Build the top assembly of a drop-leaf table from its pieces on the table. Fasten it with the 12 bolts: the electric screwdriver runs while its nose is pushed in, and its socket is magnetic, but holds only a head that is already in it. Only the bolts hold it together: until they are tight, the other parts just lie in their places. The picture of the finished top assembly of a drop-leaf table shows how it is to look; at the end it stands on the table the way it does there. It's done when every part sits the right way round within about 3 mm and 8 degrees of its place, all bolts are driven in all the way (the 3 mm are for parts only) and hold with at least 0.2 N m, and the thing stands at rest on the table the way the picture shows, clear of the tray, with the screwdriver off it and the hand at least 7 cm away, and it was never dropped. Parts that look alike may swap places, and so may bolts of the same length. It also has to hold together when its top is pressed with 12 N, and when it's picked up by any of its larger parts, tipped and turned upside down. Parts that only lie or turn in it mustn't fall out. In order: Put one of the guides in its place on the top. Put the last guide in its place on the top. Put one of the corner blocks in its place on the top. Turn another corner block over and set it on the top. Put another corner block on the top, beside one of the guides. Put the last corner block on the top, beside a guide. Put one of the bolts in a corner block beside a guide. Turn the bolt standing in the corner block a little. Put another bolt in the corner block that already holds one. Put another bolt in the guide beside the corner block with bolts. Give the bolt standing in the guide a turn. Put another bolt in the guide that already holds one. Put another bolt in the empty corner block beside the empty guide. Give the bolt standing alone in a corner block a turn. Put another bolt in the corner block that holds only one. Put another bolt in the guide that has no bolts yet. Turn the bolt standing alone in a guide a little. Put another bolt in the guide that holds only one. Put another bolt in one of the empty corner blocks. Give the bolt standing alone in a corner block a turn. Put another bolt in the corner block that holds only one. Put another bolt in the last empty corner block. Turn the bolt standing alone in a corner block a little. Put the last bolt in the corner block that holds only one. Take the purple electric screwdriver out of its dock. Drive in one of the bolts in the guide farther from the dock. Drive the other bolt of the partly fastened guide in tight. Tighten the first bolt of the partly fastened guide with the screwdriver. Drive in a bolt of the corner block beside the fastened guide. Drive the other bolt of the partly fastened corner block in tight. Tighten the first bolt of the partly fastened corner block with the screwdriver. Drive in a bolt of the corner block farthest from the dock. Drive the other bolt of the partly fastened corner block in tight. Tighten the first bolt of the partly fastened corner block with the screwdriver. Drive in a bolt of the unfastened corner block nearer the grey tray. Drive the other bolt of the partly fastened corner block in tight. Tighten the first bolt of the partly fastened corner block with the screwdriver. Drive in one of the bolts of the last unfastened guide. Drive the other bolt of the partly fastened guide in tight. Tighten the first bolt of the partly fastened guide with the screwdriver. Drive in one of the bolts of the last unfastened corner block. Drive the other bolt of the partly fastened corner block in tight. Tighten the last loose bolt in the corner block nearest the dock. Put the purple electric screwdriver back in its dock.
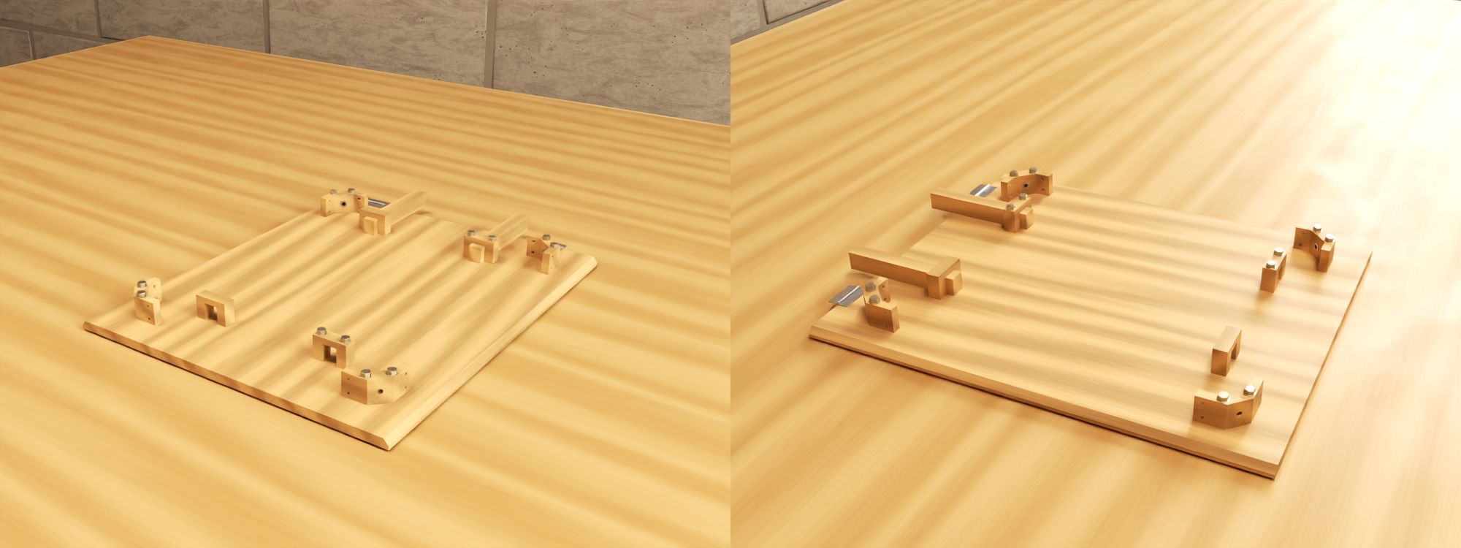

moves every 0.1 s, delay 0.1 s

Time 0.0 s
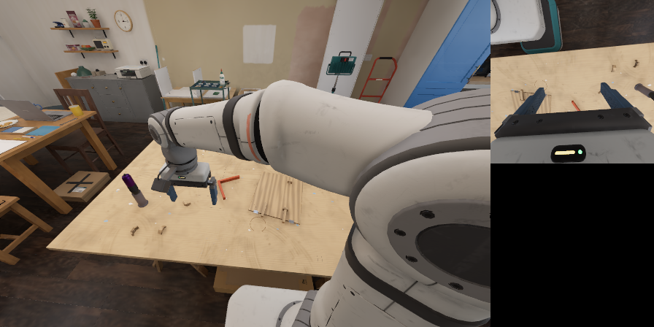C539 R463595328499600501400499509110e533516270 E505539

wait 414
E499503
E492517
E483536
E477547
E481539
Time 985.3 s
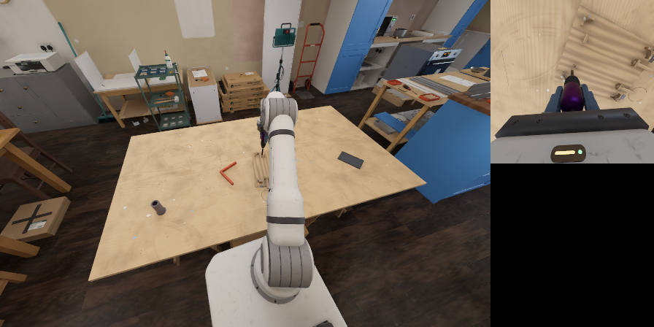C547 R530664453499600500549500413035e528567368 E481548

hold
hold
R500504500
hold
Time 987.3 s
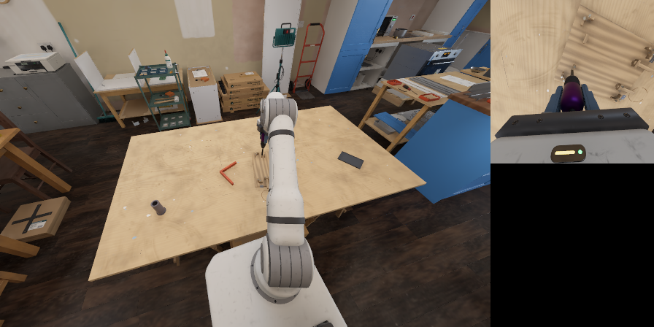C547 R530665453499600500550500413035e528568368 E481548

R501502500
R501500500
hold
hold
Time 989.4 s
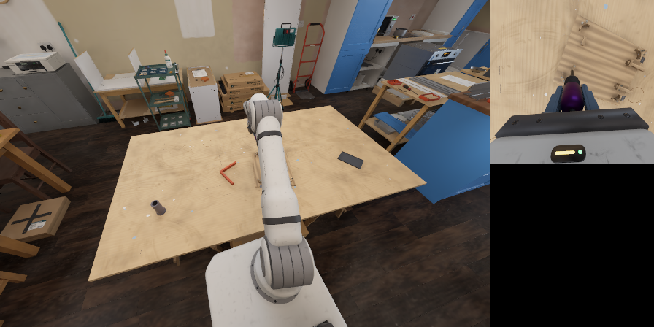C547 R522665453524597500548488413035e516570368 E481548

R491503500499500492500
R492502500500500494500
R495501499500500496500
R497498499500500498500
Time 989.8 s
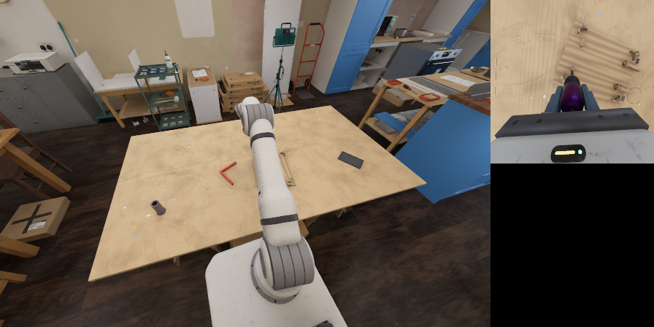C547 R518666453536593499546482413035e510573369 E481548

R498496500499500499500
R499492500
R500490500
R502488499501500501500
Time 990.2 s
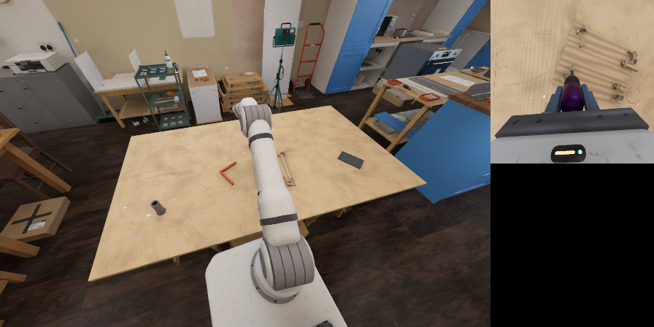C547 R517666453538593499546480413035e509574369 E481548

R505487498501500503500
R511489498500500508500
R516492498500500513500
R521493498500500516500
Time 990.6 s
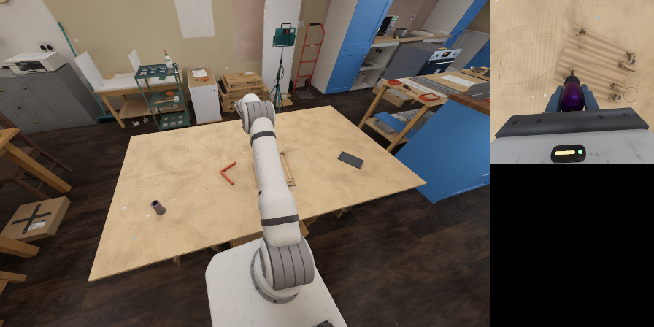C547 R518661452535594499546482413035e512569367 E481548

R523492498501500516500
R522493498501500515500
R520495498500500514500
R515498498500500511500
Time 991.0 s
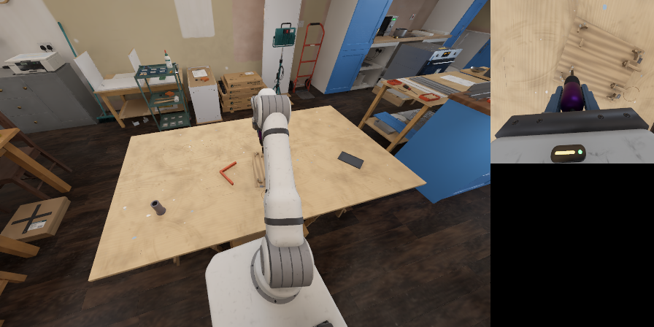C547 R528659452511599500549494413035e523564366 E481548

R509501499500500507500
R504502499
R501500500500500501500
hold
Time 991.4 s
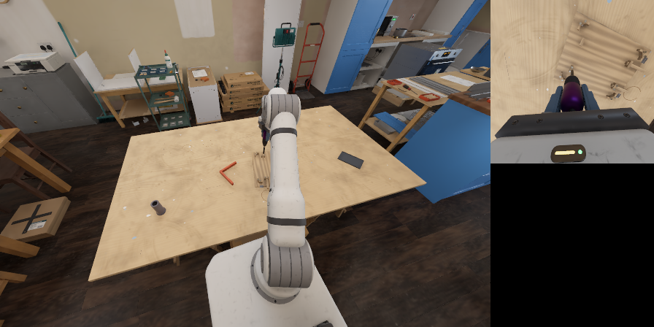C547 R532659451500600500550500413035e528563365 E481548

hold
R500499499
hold
hold
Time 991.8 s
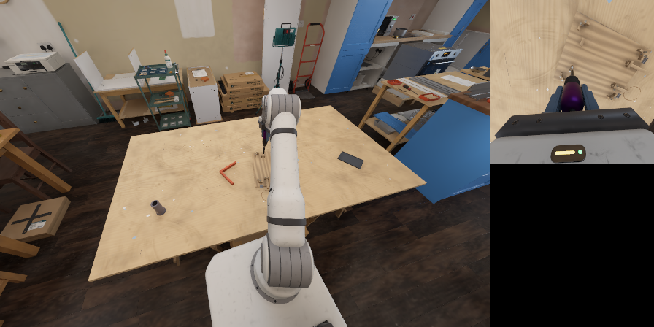C547 R532659451500600500550500413035e528564365 E481548

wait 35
R501500501
R504502502
R505503502
R506502502
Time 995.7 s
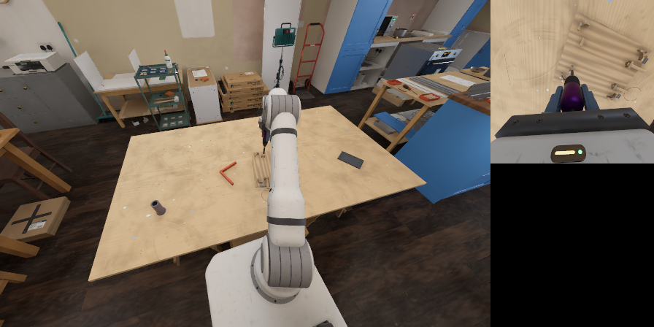C547 R533660452500600500550500413035e529564366 E481548

R504501501
R502501500
R500501499
R500501499
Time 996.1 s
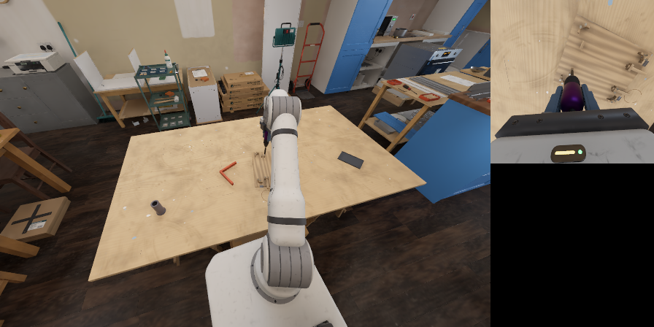C547 R534661452500600500549500413035e530566366 E481548

hold
R500501500
hold
R500501499
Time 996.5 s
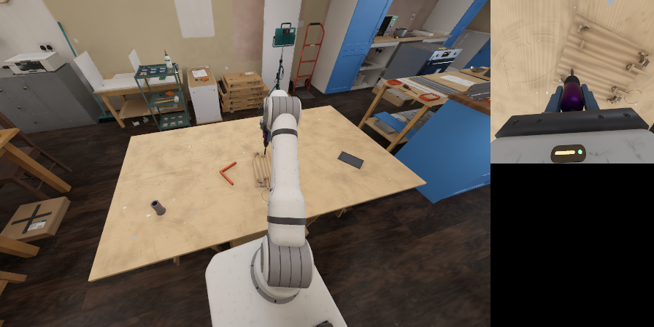C547 R534662452500600500549500413035e530566367 E481548

R500501499
R500502499
R500502500
R500501500
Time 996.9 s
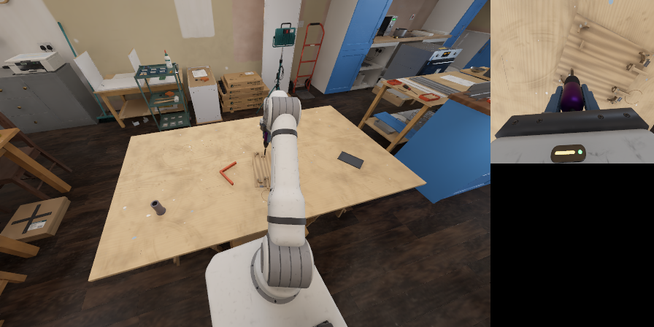C547 R534663452500600500549500413035e530566367 E481548

hold
R500502499
hold
hold
R500502499
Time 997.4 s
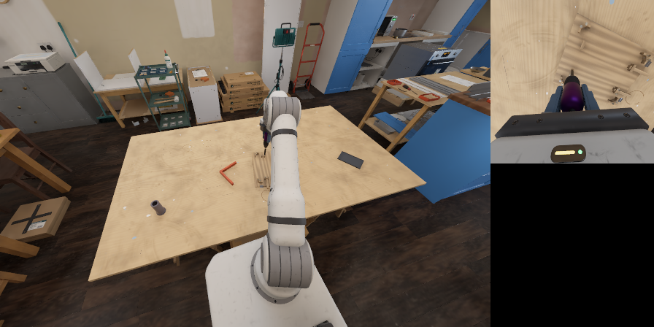C547 R534663452500600501549501413035e530566367 E481548

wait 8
R500503499
R500504499
R500504499
R500504499
hold
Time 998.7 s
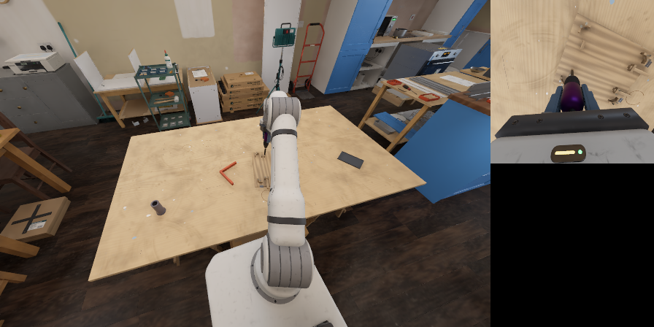C547 R534664452500600501549501413035e530566367 E481548

hold
R500504499
hold
hold
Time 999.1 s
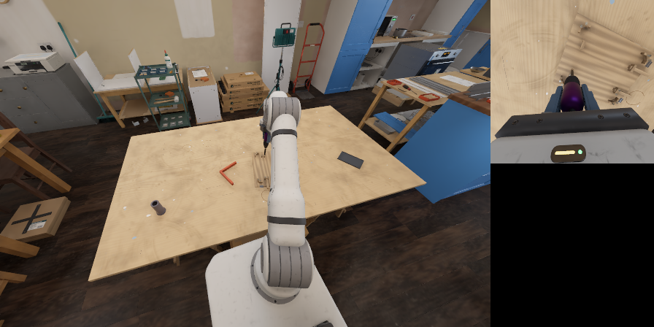C547 R534664453500600501549501413035e530566367 E481548

hold
hold
hold
hold
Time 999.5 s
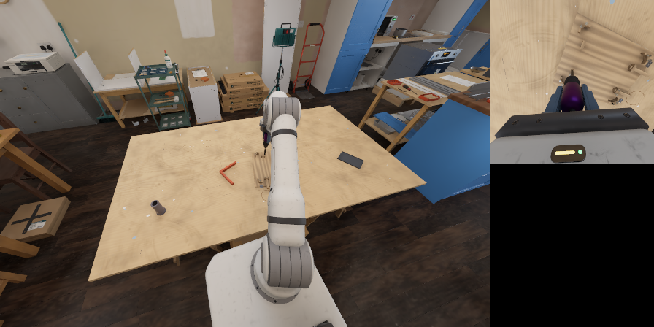C547 R534664453500600501550501413035e530567367 E481548

hold
R500504499
R500505499
hold
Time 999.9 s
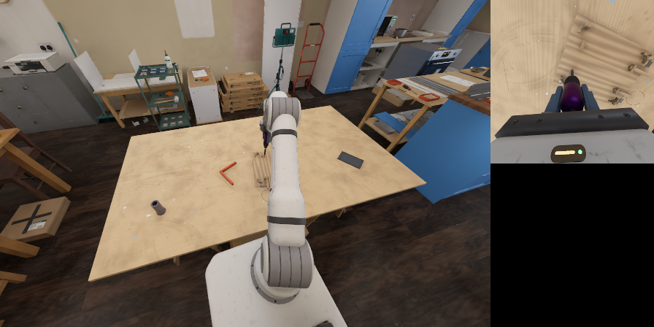C547 R534664453500600501550501413035e530567367 E481548

hold
hold
hold
hold
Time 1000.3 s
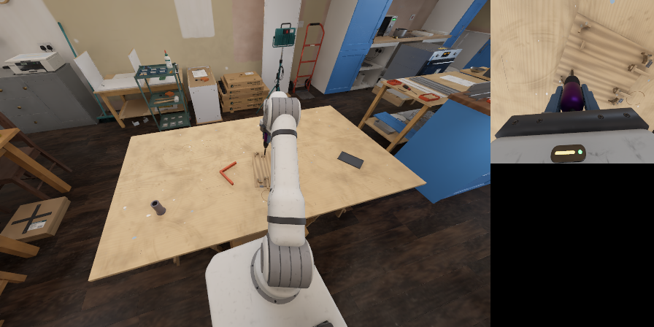C547 R534664453500600501550501413035e530567367 E481548

R500504499
hold
hold
R500504499
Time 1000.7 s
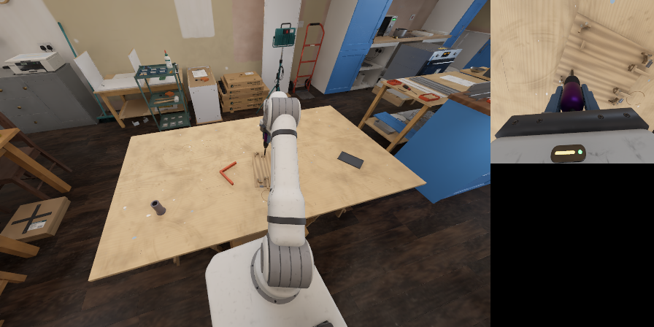C547 R534664453500600501550501413035e530567367 E481548

hold
hold
R500504499
hold
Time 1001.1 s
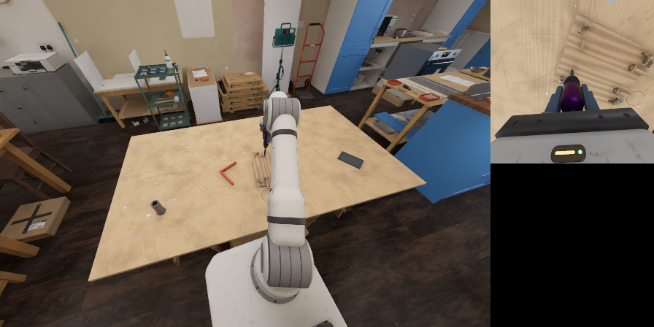C547 R534665453500600501550501413035e530567367 E481548

hold
R500504499
hold
hold
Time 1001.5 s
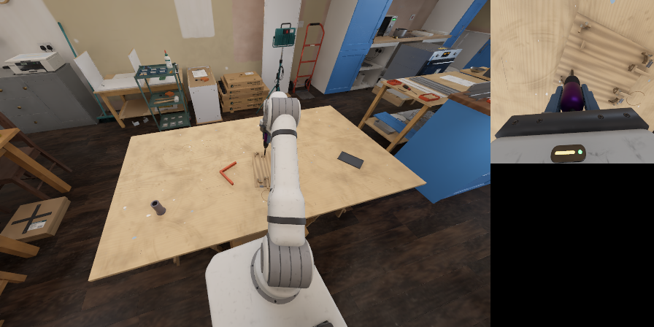C547 R534665453500600501550501413035e530567367 E481548

R500504499
hold
hold
R501504499
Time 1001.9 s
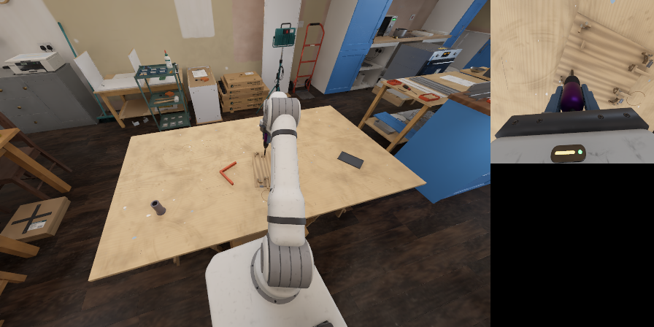C547 R534665452500600501550501413035e530567367 E481548

hold
hold
R500504499
hold
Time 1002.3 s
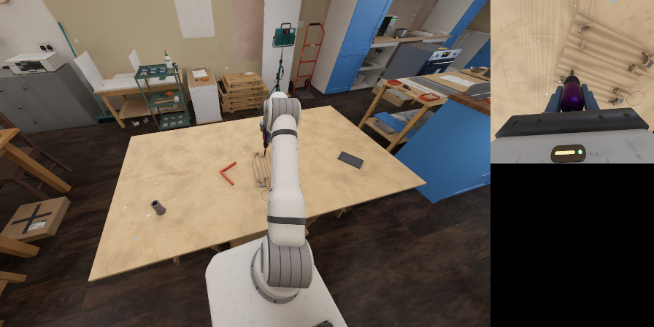C547 R534665452500600501550501413035e530567367 E481548

hold
R500504499
hold
hold
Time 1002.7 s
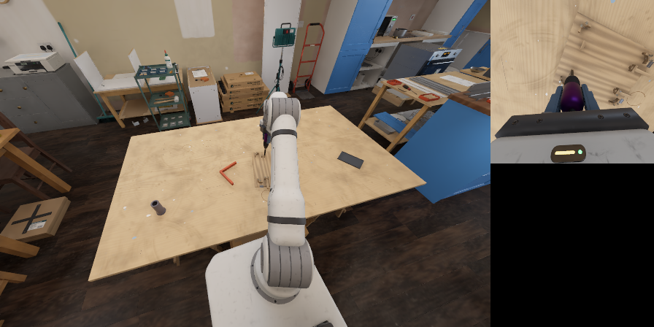C547 R534665452500600501550501413035e530567367 E481548

R500504499
hold
hold
R500504499
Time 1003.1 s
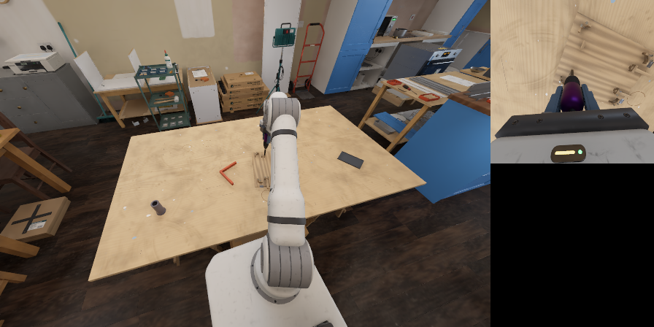C547 R534665452500600501550501413035e530567368 E481548

hold
hold
R500504499
hold
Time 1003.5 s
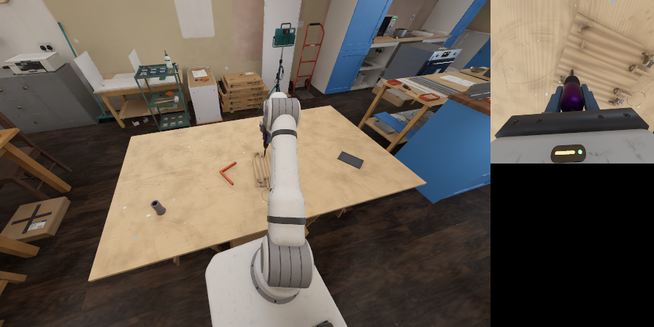C547 R534665452500600501550501413035e530567368 E481548

hold
R500504499
hold
R501505499
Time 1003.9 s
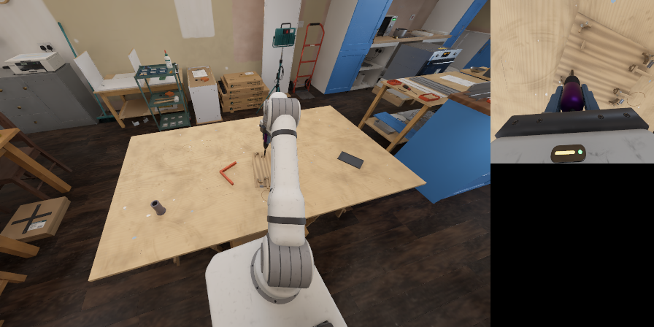C547 R534665453500600501550501413035e530567368 E481548

hold
hold
hold
hold
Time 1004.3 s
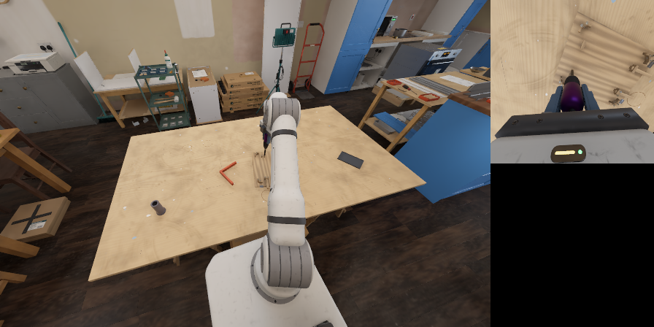C547 R534666453500600501550501413035e530567368 E481548

hold
R500505499
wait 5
R500503499
R500500499
R500499499
R500499499
